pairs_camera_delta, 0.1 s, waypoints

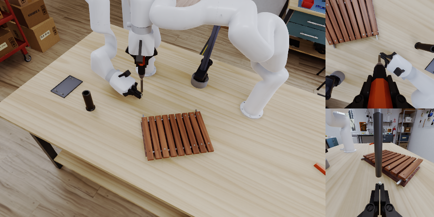R -129 -74 1085, 81 58 -10, -52 64 -56, 2. L -90 -203 905, -8 61 79, -100 -7 -5, 30. Camera 887, 8 -62 -78

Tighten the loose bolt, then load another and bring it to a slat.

R: position x=-1 y=-1 z=+1 rotation rx=+0.3 ry=-0.2 rz=+0.2 grip=-2 | L: position x=+0 y=-1 z=-1 rotation rx=+0.1 ry=+0.0 rz=+0.0 grip=-30
